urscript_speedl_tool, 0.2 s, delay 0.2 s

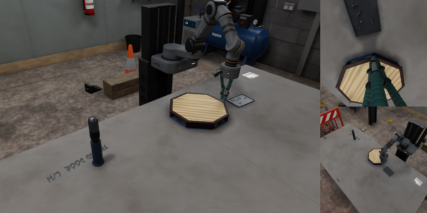R 381 649 1179, -1 100 0, 91 1 -42, 8. Base. Camera 715, 2 52 85, 100 -4 0

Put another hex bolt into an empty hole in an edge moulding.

speedl(in_tool([0.159, 0.092, -0.020, -0.01, 0.00, -0.29]), a=5)
rq_move(237)
set_base([0.000, 0.000, 0.00])
